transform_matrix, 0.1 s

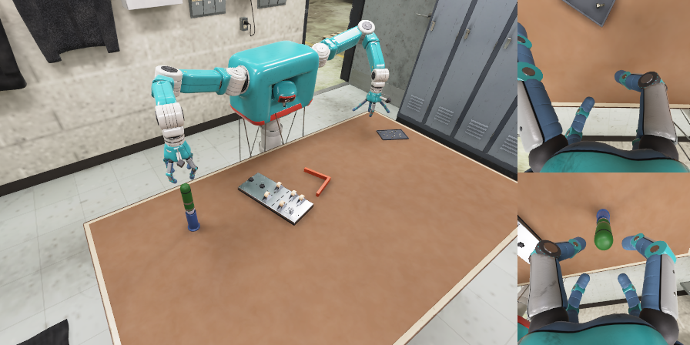R 340 -693 273, -2 -1 -100, -89 -45 2, 63, tips 0 -38 123, 39 0 123, 0 39 123, -38 0 123. L 316 467 91, 1 0 -100, 66 -75 1, 42, tips 0 28 124, 96 0 108, 0 -28 123, -92 0 112. Base. Camera 1071 -954 895, -60 48 -65, 63 78 0
right matrix: 0.447 -0.894 -0.015 0.340 -0.895 -0.447 -0.006 -0.693 -0.002 0.016 -1.000 0.273; gripper: 0.063; thumb: 0.000 -0.038 0.123; index: 0.039 0.000 0.123; middle: 0.000 0.039 0.123; ring: -0.038 0.000 0.123
left matrix: 0.755 0.656 0.013 0.316 0.656 -0.755 -0.004 0.467 0.007 0.012 -1.000 0.091; gripper: 0.042; thumb: 0.000 0.028 0.124; index: 0.096 0.000 0.108; middle: 0.000 -0.028 0.123; ring: -0.092 0.000 0.112
base: 0.000 0.000 0.000

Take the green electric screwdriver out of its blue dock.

right matrix: 0.414 -0.910 -0.008 0.339 -0.910 -0.414 -0.003 -0.693 0.000 0.008 -1.000 0.252; gripper: 0.064; ring: -0.039 0.000 0.123
left matrix: 0.755 0.656 0.013 0.316 0.656 -0.755 -0.004 0.467 0.007 0.011 -1.000 0.091; ring: -0.096 0.000 0.108
